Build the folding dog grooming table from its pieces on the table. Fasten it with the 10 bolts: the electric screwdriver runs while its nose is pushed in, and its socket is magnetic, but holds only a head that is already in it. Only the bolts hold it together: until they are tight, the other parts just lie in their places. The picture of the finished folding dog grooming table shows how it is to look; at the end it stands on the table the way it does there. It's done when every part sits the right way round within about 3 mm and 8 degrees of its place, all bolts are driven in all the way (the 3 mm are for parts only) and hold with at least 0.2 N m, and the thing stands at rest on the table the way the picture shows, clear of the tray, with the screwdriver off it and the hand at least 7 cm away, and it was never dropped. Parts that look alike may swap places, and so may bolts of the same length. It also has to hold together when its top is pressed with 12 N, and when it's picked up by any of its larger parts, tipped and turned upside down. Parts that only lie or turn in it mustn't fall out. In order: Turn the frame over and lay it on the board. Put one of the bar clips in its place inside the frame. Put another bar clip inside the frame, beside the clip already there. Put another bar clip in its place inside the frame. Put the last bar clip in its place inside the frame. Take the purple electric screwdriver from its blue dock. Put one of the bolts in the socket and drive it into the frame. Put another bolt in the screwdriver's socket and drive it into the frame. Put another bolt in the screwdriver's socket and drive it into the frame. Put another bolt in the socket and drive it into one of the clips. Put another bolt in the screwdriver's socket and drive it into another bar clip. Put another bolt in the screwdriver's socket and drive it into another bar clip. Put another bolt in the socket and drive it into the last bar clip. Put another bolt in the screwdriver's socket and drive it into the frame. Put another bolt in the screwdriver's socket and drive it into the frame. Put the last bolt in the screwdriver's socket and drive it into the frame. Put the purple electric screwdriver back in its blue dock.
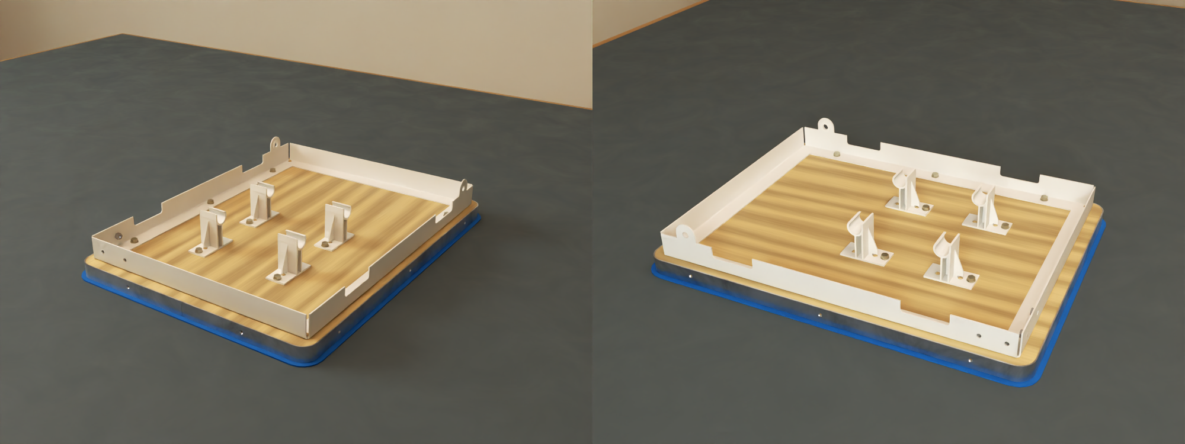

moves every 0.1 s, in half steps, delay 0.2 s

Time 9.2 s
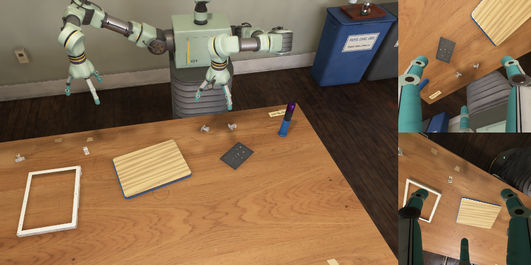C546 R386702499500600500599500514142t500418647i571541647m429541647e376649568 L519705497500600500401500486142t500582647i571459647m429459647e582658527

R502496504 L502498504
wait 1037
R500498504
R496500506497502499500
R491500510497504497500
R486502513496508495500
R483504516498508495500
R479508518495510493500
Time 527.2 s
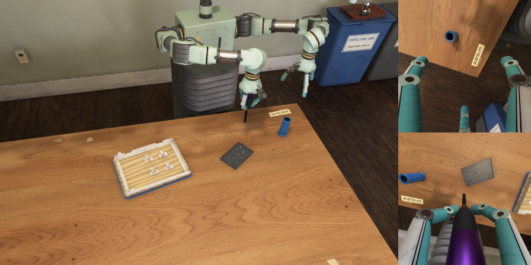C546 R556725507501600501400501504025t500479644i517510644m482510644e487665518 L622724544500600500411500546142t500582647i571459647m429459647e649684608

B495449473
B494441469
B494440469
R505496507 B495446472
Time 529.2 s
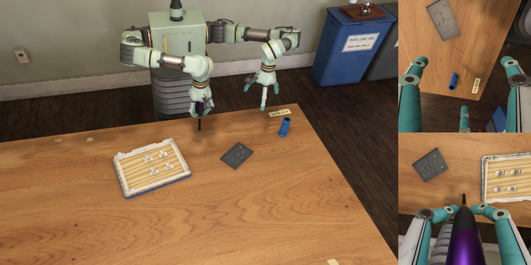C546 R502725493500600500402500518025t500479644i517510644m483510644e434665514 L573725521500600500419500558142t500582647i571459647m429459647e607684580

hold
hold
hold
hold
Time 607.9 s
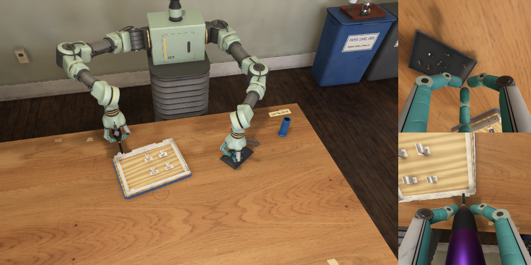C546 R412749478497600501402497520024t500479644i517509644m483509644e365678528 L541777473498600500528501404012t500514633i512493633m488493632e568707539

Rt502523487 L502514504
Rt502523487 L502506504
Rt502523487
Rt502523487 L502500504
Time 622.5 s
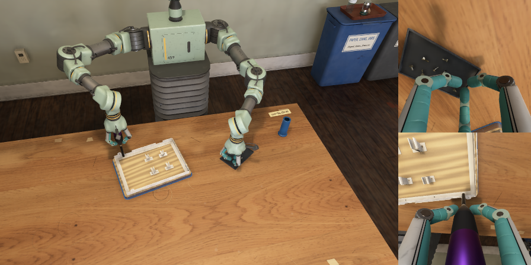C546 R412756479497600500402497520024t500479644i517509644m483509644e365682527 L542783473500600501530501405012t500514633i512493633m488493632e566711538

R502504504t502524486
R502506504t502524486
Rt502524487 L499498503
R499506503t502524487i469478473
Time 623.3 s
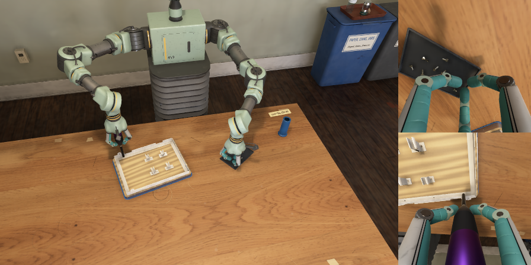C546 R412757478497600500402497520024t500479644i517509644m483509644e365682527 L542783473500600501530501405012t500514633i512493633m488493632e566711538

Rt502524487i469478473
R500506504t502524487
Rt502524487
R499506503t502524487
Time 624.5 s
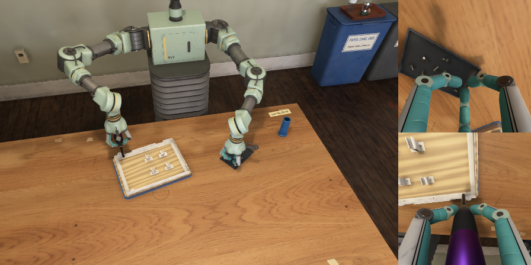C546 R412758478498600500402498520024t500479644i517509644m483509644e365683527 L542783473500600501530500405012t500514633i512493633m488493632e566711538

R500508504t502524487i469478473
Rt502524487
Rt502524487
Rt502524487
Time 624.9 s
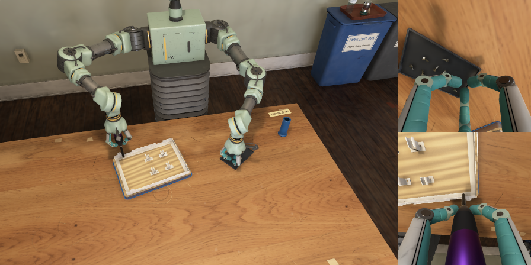C546 R412758478498600500402498520024t500479644i517509644m483510644e365683527 L542783473500600501530501405012t500514633i512493633m488493632e566711538

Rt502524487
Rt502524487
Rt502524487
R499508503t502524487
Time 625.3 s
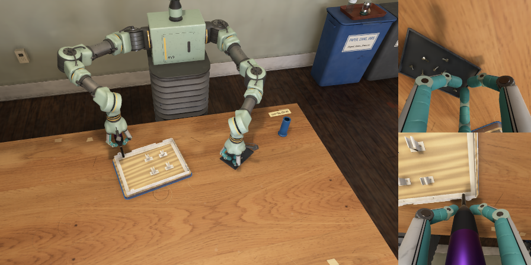C546 R412758478498600500402498520024t500479644i517509644m483510644e365683527 L542783473500600501530500405012t500514633i512493633m488493632e566711538

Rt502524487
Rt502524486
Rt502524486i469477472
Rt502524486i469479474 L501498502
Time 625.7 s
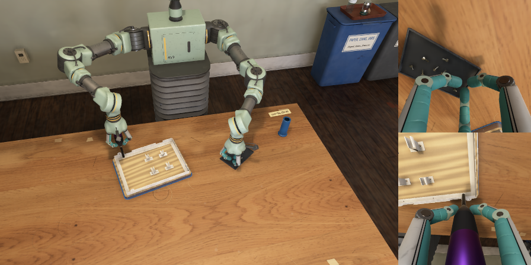C546 R412758478498600500402498520024t500479644i517509644m483510644e365683527 L542783473500600501530500405012t500514633i512493633m488493632e566711538

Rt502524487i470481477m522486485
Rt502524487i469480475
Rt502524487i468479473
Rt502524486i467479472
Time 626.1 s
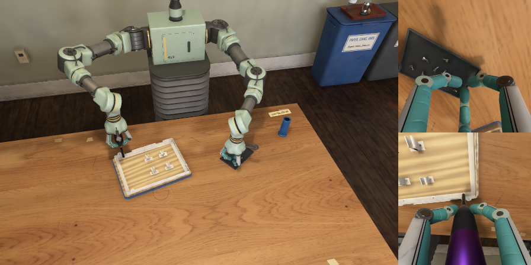C546 R412758478498600500402498520024t500479644i518509644m484510644e365683527 L542783473500600501530500405012t500514633i512493633m488493632e566711538

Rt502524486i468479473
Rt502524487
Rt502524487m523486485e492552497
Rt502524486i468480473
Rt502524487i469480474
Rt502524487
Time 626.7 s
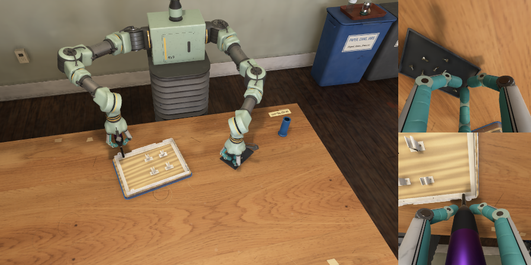C546 R413758478497600500402497520024t500479644i518509644m484510644e365684527 L542783473500600501530500405012t500514633i512493633m488493632e565711538

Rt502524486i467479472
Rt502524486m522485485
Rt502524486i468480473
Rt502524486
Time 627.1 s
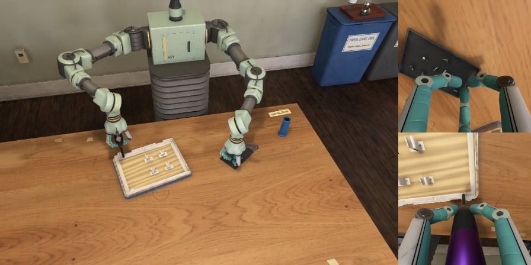C546 R412758478498600500402498520024t500479644i518509644m484510644e363689527 L542783473500600501530500405012t500514633i512493633m488493632e565711538

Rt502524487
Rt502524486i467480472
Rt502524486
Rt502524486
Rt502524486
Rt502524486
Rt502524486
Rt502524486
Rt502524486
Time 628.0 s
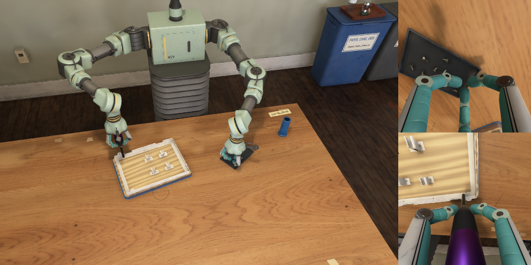C546 R412758478498600500402498520024t500479644i517509644m483510644e363689527 L542783473500600501530500405012t500514633i512493633m488493632e565711538

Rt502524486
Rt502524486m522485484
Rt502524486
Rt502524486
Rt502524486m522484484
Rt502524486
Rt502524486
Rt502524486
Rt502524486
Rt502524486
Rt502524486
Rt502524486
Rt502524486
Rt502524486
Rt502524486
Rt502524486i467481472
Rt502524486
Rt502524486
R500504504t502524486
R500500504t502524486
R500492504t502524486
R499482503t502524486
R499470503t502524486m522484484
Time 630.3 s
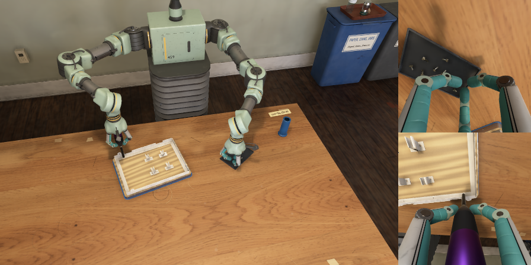C546 R412758478498600500402498520024t500479644i517509644m483510644e363689527 L542783473500600501530501405012t500514633i512493633m488493632e565711538

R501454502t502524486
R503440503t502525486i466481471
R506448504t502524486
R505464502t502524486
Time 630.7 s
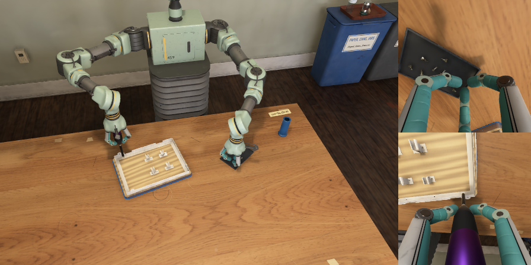C546 R412753478498600501402498520024t500478644i517509644m483509644e363687528 L542783472500600501530501405012t500514633i512493633m488493632e566711538

Rt502524486i467480472
R500490500t502524486
R501494502t502524486
Rt502524486
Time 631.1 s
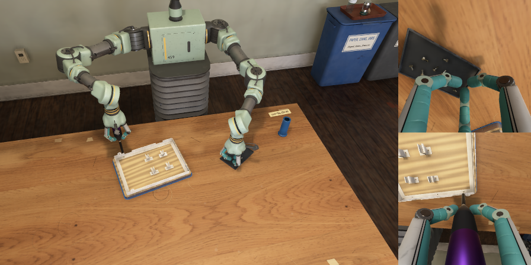C546 R413748478498600501402497520024t500478644i517509644m483509644e364684528 L542783473500600501530501405012t500514633i512493633m488493632e566711538

Rt502524486
Rt502524486
Rt502525486
Rt502525486
Rt502524486
Rt502524486
Rt502524486
Rt502525486
Rt502525486
Rt502525486
Rt502524486
Rt502524486
Rt502525486
Rt502525486
Rt502525486
Rt502525486
Rt502525486
Rt502525486
Rt502525486
Rt502525486
Rt502525486
Rt502525486
Rt502525486
Rt502525486
Rt502525486
Rt502525486
Rt502525486
Rt502525486
Rt502525486
Rt502525486m522484484
Rt502525486
Rt502525486
Rt502525486
Rt502525486
Rt502525486
Rt502525486
Rt502525486
Rt502525486
Rt502525486
Rt502525486
Rt502525486
Rt502525486
Rt502525486
Rt502525486
Rt502525486
Rt502525486
Rt502525486
Rt502525486
Rt502525486
Rt502525486
Rt502525486
Rt502525486
Rt502525486
Rt502525486
Rt502525486
Rt502525486
Rt502525486
Rt502525486
Rt502525486
Rt502525486
Rt502525486
Rt502525486
Rt502525486
Rt502525486
Rt502525486
Rt502525486
Rt502525486
Rt502525486
Rt502525486
Rt502525486
Rt502525486
Rt502525486
Rt502525486
Rt502525486
Rt502525486
Rt502525486
Rt502525486
Rt502525486m522484485
Rt502525486
Rt502525486
Rt502525486
Rt502525486
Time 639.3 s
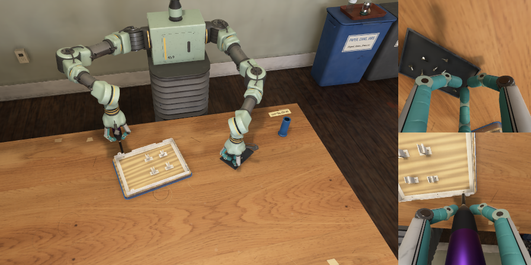C546 R413748478497600501402497520024t500478644i517509644m483509644e364684528 L542783473500600501530501405012t500514633i512493633m488493632e566711538

Rt502525486
Rt502525486
Rt502525486
Rt502525486
Rt502525486
Rt502525486
Rt502525486
Rt502525486
Rt502525486
Rt502525486
Rt502525486
Rt502525486
Rt502525486
Rt502525486
Rt502525486
Rt502525486
Rt502525486
Rt502525486
Rt502525486
Rt502525486
Rt502525486
Rt502525486
Rt502525486
Rt502525486
Rt502525486
Rt502525486
Rt502525486
Rt502525486
Rt502525486
Rt502525486
Rt502525486
Rt502525486
Rt502525486
Rt502525486
Rt502525486
Rt502525486
Rt502525486
Rt502525486
Rt502525486
Rt502525486
Rt502525486
Rt502525486
Rt502525486
Rt502525486
Rt502525486
Rt502525486
Rt502525486
Rt502525486
Rt502525486
Rt502525485
Rt502525485
Rt502525486
Rt502525486
Rt502525486
Rt502525486
Rt502525485
Rt502525485
Rt502525486
Rt502525486
Rt502525486
Rt502525485
Rt502525485
Rt502525486
Rt502525486
Rt502525486
Rt502525485
Rt502525485
Rt502525486
Rt502525486
Rt502525486m523484484
Rt502525485
Rt502525485
Rt502525485
Rt502525486
Rt502525486
Rt502525485
Rt502525485
Rt502525485
Rt502525486
Rt502525486
Rt502525485
Rt502525485
Rt502525485
Rt502525486
Rt502525486
Rt502525485
Rt502525485
Rt502525485
Rt502525486
Rt502525486
Rt502525485
Rt502525485
Rt502525485
Rt502525486
Rt502525486
Rt502525485
Rt502525485
Rt502525485
Rt502525486
Rt502525486
Rt502525485
Rt502525485
Rt502525485
Rt502525486
Rt502525486
Rt502525485
Rt502525485
Rt502525485
Rt502525486
Rt502525486 L497490508499496503500
Rt502525485 L489478514500490509500
Rt502525485 L473460529500478520500
Rt502525485 L456442543502464530500
Rt502525486 L452456550504462533500
Rt502525486 L462500538502470525500
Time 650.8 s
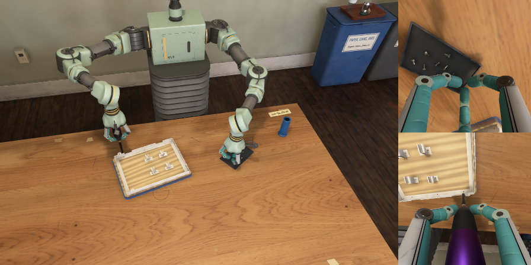C546 R412748478498600501402497520024t500478644i517509644m483509644e364684528 L540780474496600500535502406012t500514633i512493633m488493632e568710540

Rt502525485 L480538524503484516500
Rt502525485 L491548510
Rt502525485m523485484 L500532504
Rt502525486 L501514502
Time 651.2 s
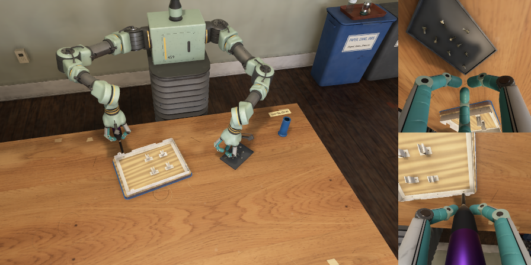C546 R413748478497600501402497520024t500478644i517509644m483509644e364684528 L532778481480598499551509414012t500514633i512493633m488493632e576714544

Rt502525485 L503504503
Rt502525485
Rt502525485 L502500504
Rt502525485
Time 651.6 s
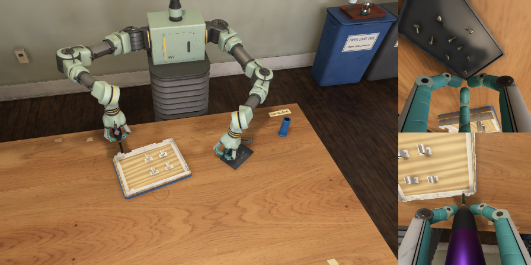C546 R413748478497600501402497520024t500478644i517509644m483509644e364684528 L532782481479598499551511415012t500514633i512493633m488493632e575716545

Rt502525485 L502500504500498500500
Rt502525485
Rt502525485
Rt502525485
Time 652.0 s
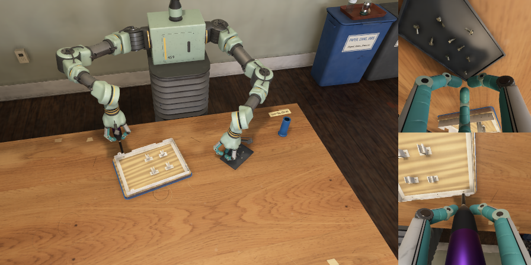C546 R413748478497600501402497520024t500478644i517509644m483509644e364684528 L532783481479598499551511415012t500514633i512493633m488493632e575717545

Rt502525485 L501496502
Rt502525485
Rt502525485
Rt502525485
Rt502525485
Rt502525485
Rt502525485
Rt502525485
Rt502525485
Rt502525485
Rt502525485
Rt502525485
Rt502525485
Rt502525485
Rt502525485
Rt502525485
Rt502525485
Rt502525485
Rt502525485
Rt502525485
Rt502525485
Rt502525485
Rt502525485
Rt502525485
Rt502525485
Rt502525485
Rt502525485
Rt502525485
Rt502525485
Rt502525485
Rt502525486
Rt502525486
Rt502525485
Rt502525485
Rt502525485
Rt502525486
Rt502525486
Rt502525486
Rt502525485
Rt502525485
Rt502525485
Rt502525486
Rt502525486
Rt502525486
Rt502525485
Rt502525485
Rt502525486
Rt502525486
Rt502525486 L502498504
Rt502525486 L501506502
Rt502525486 L501514502
Rt502525486 L501526502
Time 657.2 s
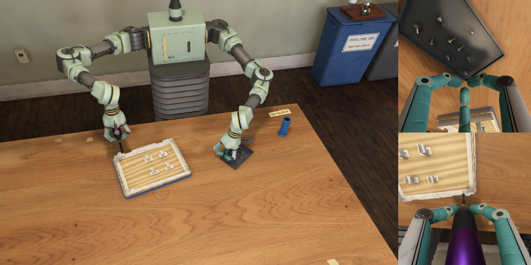C546 R413748478497600501402497520024t500478644i517509644m483509644e364684528 L532783481479598499552511415012t500514633i512493633m488493632e575717545

Rt502525486 L503530501
Rt502525486 L503526503
Rt502525486 L503518503
Rt502525486
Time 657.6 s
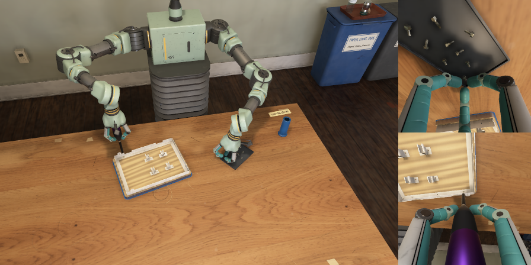C546 R413748478497600501402497520024t500478644i517509644m483509644e364684528 L532788480479598500552511415012t500514633i512493633m488493632e574719545

Rt502525486
Rt502525486
Rt502525486 Lt500497500i497502500m503502500
Rt502525486i468480473 Lt500498499i498501499m502501499
Rt502525486 Lt500496498i496503497m505503497
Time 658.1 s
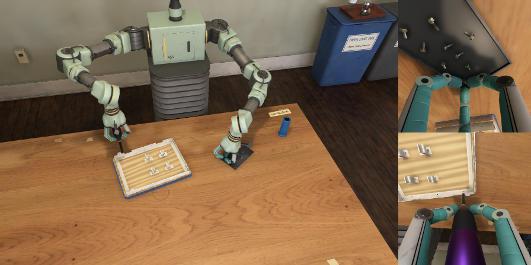C546 R412748478498600501402497520024t500478644i517509644m483509644e364684528 L532789480479598499552511415011t500514632i512493632m488493632e574720545

Rt502525485i467480472 Lt500495497i494504496m507504495
Rt502525485 Lt500496499i495503498m505503497
Rt502525485 Lt500499500i499501500m501501500
Rt502525486 Lt500498500i497502499m501501500
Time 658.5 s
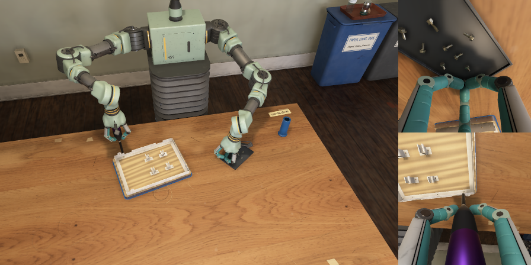C546 R413748478497600501402497520024t500478644i517509644m483509644e364684528 L533789480479598500552511415002t500510631i508495630m493496630e574720545

Rt502525486 Li498501499m501500500
Rt502525486i468480473
Rt502525486 Lm502501500
Rt502525485i468480472
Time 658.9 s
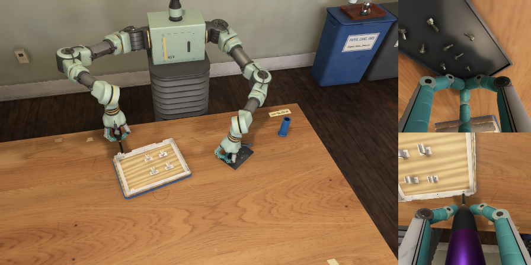C546 R413748478497600501402497520024t500478644i517509644m483509644e364684528 L533789480479598500552511415000t500508631i507496630m493496630e574720545

Rt502525485 L499496503
Rt502525485 L499490503i497501499
Rt502525486 L499472503
Rt502525486 L499454503
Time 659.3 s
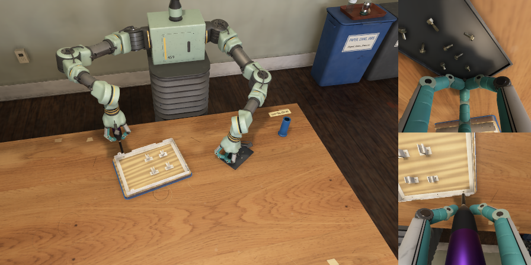C546 R413748478497600501402497520024t500478644i517509644m483509644e364684528 L533789480479598500552511415000t500508631i508496631m494496630e574720545

Rt502525486 L502446504t500498499i497502498e503480497
Rt502525486 L502454504
Rt502525486 L502470504
Rt502525486
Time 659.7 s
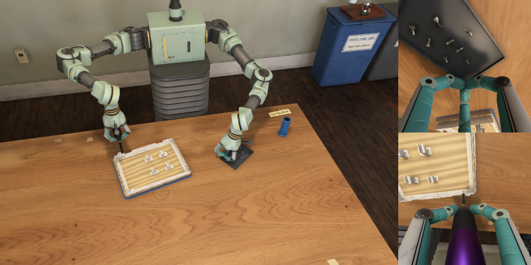C546 R413748478497600501402497520024t500478644i517509644m483509644e364684528 L532783480479598499552511415000t500508631i507496631m494496631e575717545

Rt502525486
Rt502525486
Rt502525486m523484484
Rt502525486
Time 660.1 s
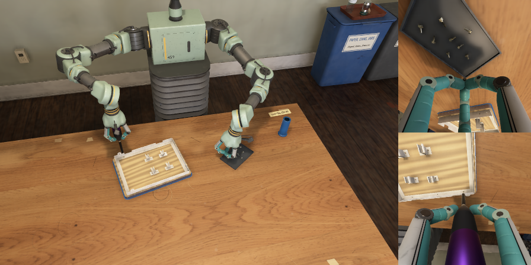C546 R413748478497600501402497520024t500478644i517509644m483509644e364683528 L532780480479598499552511415000t500508631i507496631m494496631e575716545

Rt502525485
Rt502525485
Rt502525485
Rt502525486
Rt502525486
Rt502525486
Rt502525485
Rt502525485
Rt502525486
Rt502525486
Rt502525486
Rt502525486
Rt502525486
Rt502525486
Rt502525486
Rt502525486
Rt502525486
Rt502525486
Rt502525486
Rt502525486
R502492504t502525486 L502494504
R502484504t502525486 L502488504
R502468504t502525486 L501474502
R502446504t502525486 L501456502
R506424504t502525486 L497440503496506502500
R516404506500498500500t502525486 L492430508491522508500
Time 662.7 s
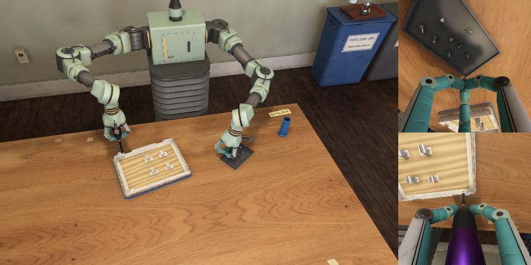C546 R412746478497600501402497520024t500478644i517509644m483509644e364683528 L532779480479598499552511415000t500508631i507496631m494496631e576715545

R533396510500494500500t502525486 L485434515483538516500
R562406517500490500500t502525486 L481442517475554522500
R591424523500486500500t502525486 L478454519468562527500
R612446527500484500500t502525486 L475464518462568528500
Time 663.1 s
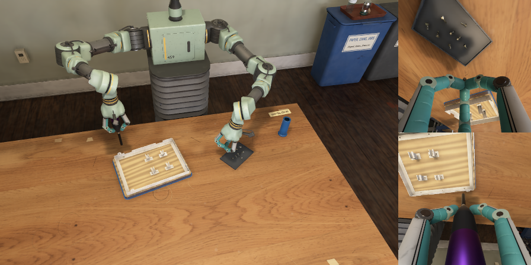C546 R414732479498600501402498519024t500478644i517509644m483509644e366675528 L531768481475597497543508410000t500508631i507496631m494496631e579710546

R621460528500484500500t502525485 L473472518459568527500
R623466527500482500500t502525485 L473478518454566525500
R622468525500482500500t502525485 L471482519451564524500
R622468525500482500500t502525485 L471484519447562523500
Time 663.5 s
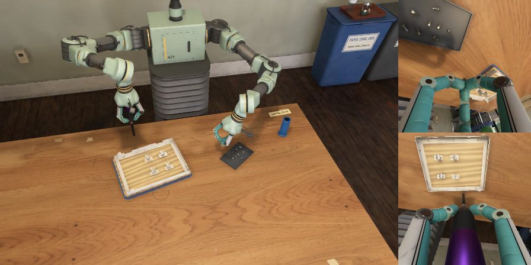C546 R432722483498600500401498510024t500478644i517509644m483509644e376668524 L526761483458590490505492400000t500508631i507496631m494496631e585712551

R623470527500482500500t502525485 L470486517444560522500
R623472527499482498500t502525485i468479472 L470488517442558521500
R621472526499480498500t502525485 L470490517438556518500
R621472526499482498500t502525485 L470490517436554517500
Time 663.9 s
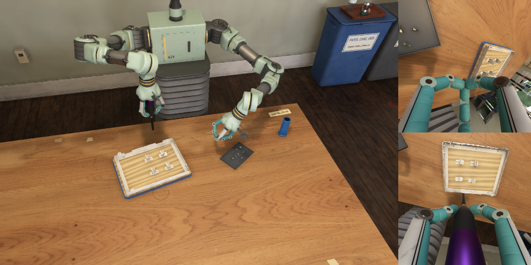C546 R453717487497600500400497499024t500478644i517509644m483509644e392664519 L520758486442579483472461413000t500508631i507496631m494496631e590718557

R619470528500482500500t502525485 L469490518433550516500
R621472532497482499500t502525485 L469490518432546515500
R618476531497482499500t502525485m523485484 L469490518429544514500
R613482529499482498500t502525485 L469488518428540514500
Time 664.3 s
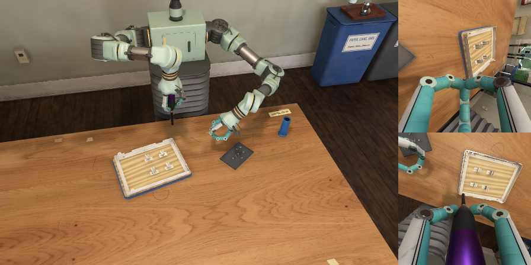C546 R474713491497600500401497488024t500478644i517509644m483509644e410660516 L515756488428565477453429447000t500508631i507496631m494496631e592726563

R595492522500484500500t502525486 L468488516425538513500
R563510514t502525485 L468490516422534512500
R529524507t502525485 L467490514420530511500
R503524503t502525485 L467490514420526511500
